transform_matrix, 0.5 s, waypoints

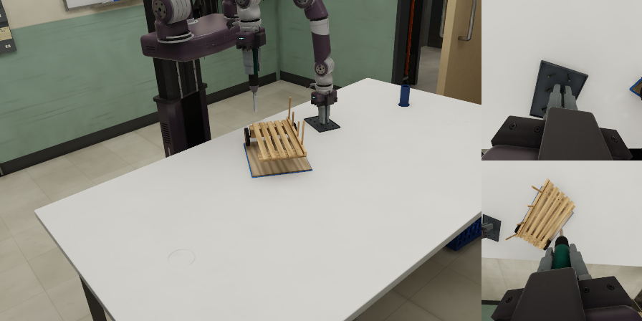R 392 -189 361, 0 0 -100, 1 -100 0, 31. L 432 220 33, 1 0 -100, -46 -89 0, 8. Base. Camera 1249 -1344 794, -56 69 -47, 80 60 -8
right matrix: 1.000 0.009 0.001 0.392 0.009 -1.000 0.000 -0.189 0.001 0.000 -1.000 0.361; gripper: 0.031
left matrix: 0.890 -0.457 0.006 0.432 -0.457 -0.890 0.002 0.220 0.004 -0.004 -1.000 0.033; gripper: 0.008
base: 0.000 0.000 0.000

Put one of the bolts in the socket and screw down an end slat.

right matrix: 1.000 0.008 0.002 0.392 0.008 -1.000 -0.001 -0.189 0.002 0.001 -1.000 0.362; gripper: 0.021
left matrix: 0.863 -0.506 0.003 0.430 -0.506 -0.863 0.002 0.219 0.002 -0.003 -1.000 0.023; gripper: 0.009
